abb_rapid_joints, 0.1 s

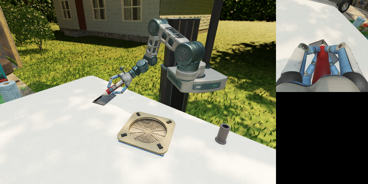R joints 42 113 58 114 -58 -7 42, -27 -519 76, 18 -84 -51, -91 5 -40, 27, tips 0 -21 156, 24 0 156, 0 25 156, -23 0 157. Torso joints 596. Base. Camera 879 -498 523, -87 15 -47, 17 98 0
MoveAbsJ [41.9,113.0,58.3,113.7,-57.6,-7.2,41.5], vmax, fine, tool0;
g_MoveTo 26.9;
Set_thumb [0.0,-20.5,156.3];
Set_index [23.5,0.0,156.0];
Set_middle [0.0,25.4,155.9];
Set_ring [-22.9,0.0,157.1];
Set_torso [595.7];
Set_base [0.0,0.0,0.0];

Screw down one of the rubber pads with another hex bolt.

MoveAbsJ [45.6,110.1,58.0,116.1,-58.3,-7.4,52.6], vmax, fine, tool0;
g_MoveTo 12.2;
Set_thumb [1.0,0.7,145.1];
Set_index [-14.5,-3.0,130.0];
Set_middle [4.0,-10.5,133.0];
Set_ring [17.1,-3.0,128.1];
Set_base [0.0,-0.1,0.0];
